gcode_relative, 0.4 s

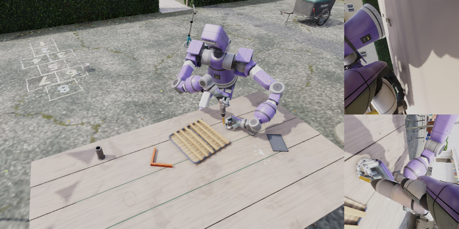R 535 182 194, 67 42 -61, -60 79 -13, 0, tips 70 93 79, 21 38 84, 5 39 73, -12 43 47. L 472 190 5, 40 -80 -45, 89 45 0, 0, tips 18 -41 105, 19 -53 107, 6 -44 67, -10 -41 60. Base. Camera 1641 343 1063, -69 -33 -64, -42 91 -1

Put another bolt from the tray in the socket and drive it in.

T1 G91 G1 X-10.4 Y2.4 Z-11.3
T2 G91 G1 X0.3 Y0.0 Z-2.0
